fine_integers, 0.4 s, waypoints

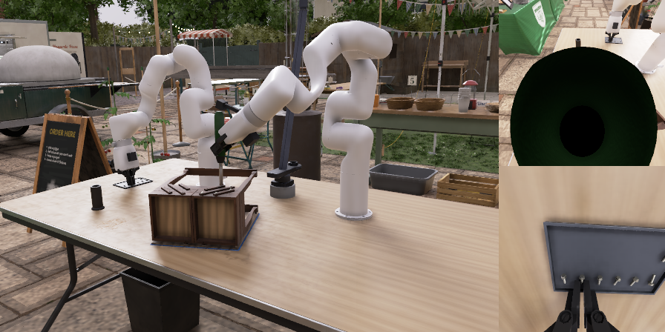R 246 -627 32, 0 19 -98, -100 2 0, 5. L 457 87 286, 3 -77 -64, -100 -5 0, 29. Camera 1466 958 544, -77 -59 -23, -60 80 -3
24639,-62703,3172,-20971,21417,2069,487,45711,8693,28591,17395,-16616,8208,2941

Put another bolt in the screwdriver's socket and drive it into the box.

24664,-63204,3165,-21010,21450,2017,761,45634,8630,28099,17371,-16604,8226,0
